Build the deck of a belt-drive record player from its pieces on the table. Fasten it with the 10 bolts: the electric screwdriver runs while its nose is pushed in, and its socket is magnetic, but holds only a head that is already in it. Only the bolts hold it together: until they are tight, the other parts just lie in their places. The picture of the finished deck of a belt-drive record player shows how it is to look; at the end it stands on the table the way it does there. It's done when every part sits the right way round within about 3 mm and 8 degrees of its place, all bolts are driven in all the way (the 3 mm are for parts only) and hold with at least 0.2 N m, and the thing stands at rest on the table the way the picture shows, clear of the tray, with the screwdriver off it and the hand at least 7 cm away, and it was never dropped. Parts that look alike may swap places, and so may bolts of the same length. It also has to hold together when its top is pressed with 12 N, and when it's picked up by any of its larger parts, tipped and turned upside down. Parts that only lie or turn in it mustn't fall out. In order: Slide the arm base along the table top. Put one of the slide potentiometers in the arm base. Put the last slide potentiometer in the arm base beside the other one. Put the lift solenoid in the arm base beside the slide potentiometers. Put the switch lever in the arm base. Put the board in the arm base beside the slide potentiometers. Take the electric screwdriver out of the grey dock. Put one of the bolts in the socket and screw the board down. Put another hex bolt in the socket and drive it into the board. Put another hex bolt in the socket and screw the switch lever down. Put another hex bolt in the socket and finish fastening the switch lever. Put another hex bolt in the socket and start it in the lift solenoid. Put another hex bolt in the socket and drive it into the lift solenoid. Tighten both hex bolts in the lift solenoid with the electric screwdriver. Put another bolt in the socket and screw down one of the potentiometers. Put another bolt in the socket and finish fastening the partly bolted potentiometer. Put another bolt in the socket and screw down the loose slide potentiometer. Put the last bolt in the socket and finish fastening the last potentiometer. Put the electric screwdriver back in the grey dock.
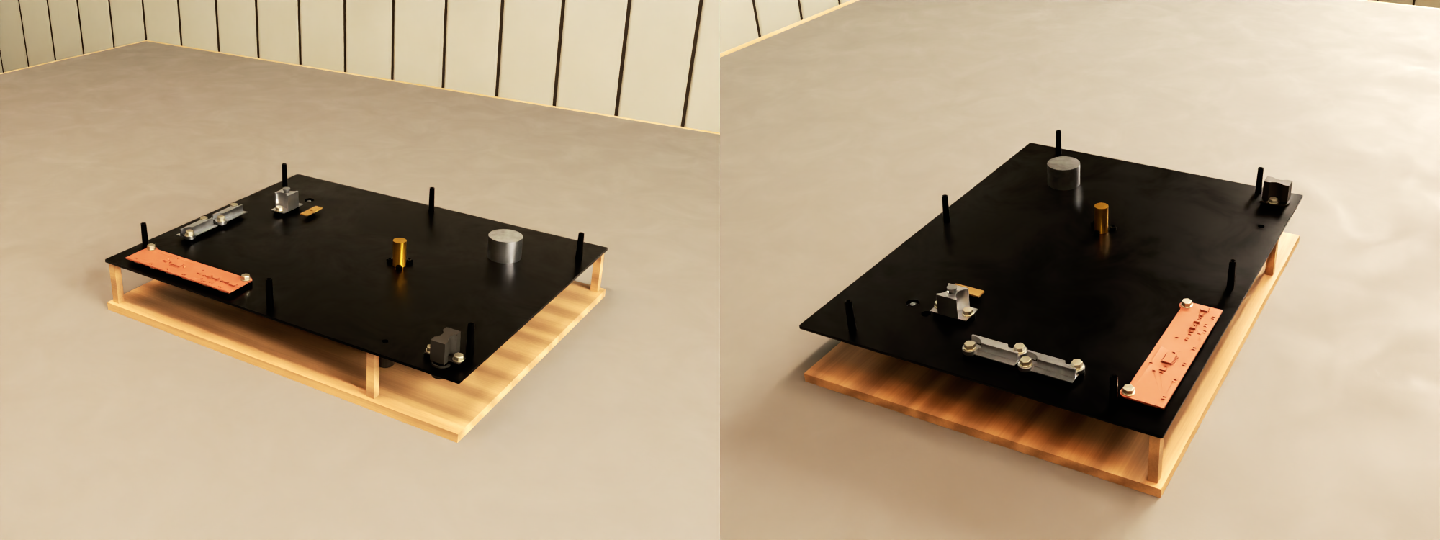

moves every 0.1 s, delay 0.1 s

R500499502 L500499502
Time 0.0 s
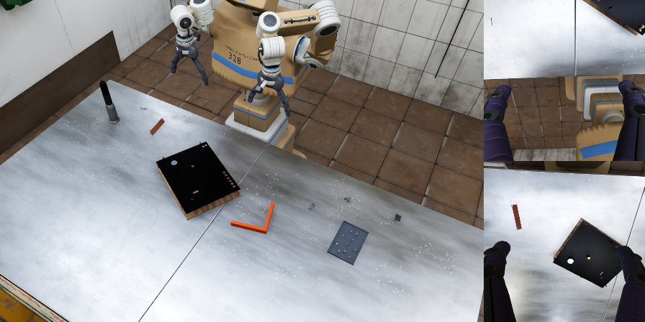C548 R453733567501600500587499450126t500426646i500574647e459676623 L525735527500600501414500551126t500575646i500426647e569671560

hold
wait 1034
R499498502 L500497502
R500492502e497492502 L500491502e497494500
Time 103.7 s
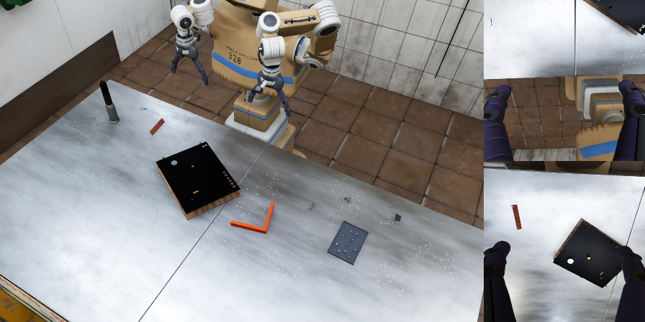C548 R453733567501600500587499450126t500426646i500574647e459676623 L525735527500600501414499551126t500575646i500426647e569671560

R500484503e496482504 L500483502e497485501
R500476503499500500500e497475503 L500476502e497477501
R500472502e498473501 L500472502e497473501
R500470501e499470500 L499470502e497470501
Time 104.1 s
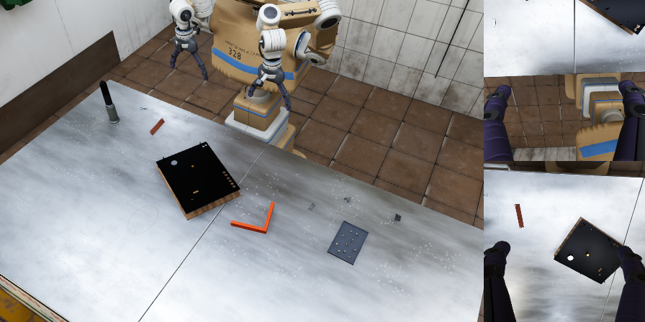C548 R454724568501600499587499450126t500426646i500574647e459666625 L525725527499600501414499551126t500575646i500426647e568662562

R499470502e499469499 L499470501e497469499
R499470502e498469497 L499470501e498468498
R500476502e497473494 L500476501e500470497
R500483501e496478493 L500483501e500475496
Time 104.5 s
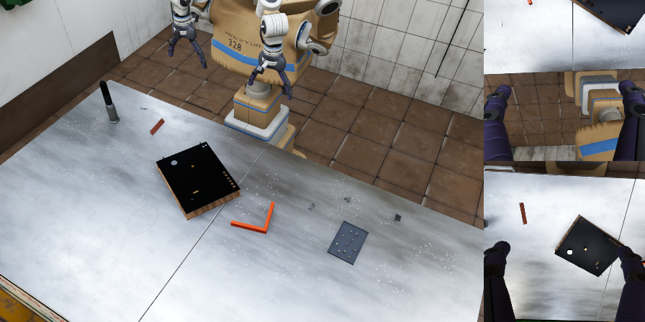C548 R453712568501600499587498450126t500426646i500574647e459655627 L525714527499600500414499551126t500575646i500426647e567652564

R500491501e496486493 L499491501e500484495
hold
hold
hold
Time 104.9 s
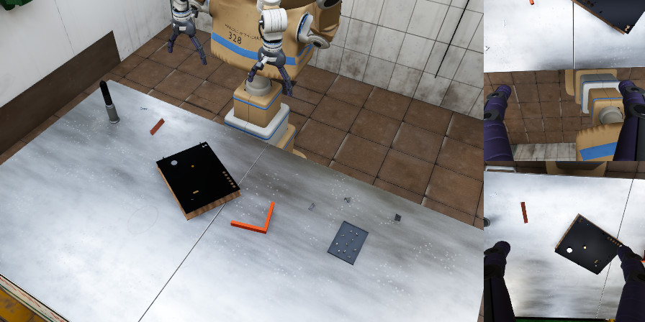C548 R453711567501600499587499450126t500426646i500574647e458652626 L525712526500600501414500551126t500575646i500426647e568647563

R500498502500500500500
hold
hold
hold
